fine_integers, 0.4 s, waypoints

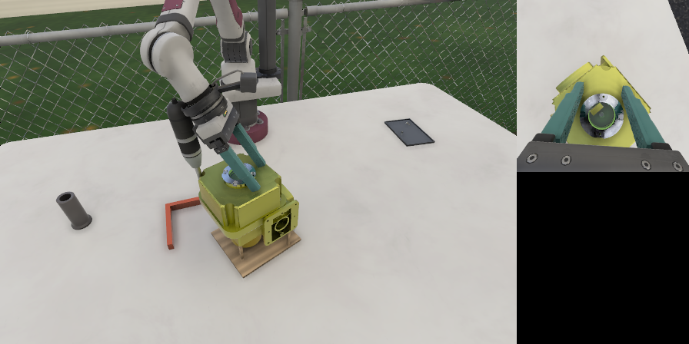R 467 -52 210, 18 46 -87, 92 -38 -1, 56. Camera 866 -125 561, -74 15 -65, 22 97 -4
46726,-5150,21045,-23181,-15511,-6036,5645

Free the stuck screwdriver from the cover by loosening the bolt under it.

46687,-5176,20358,-22739,-15368,-6220,5645
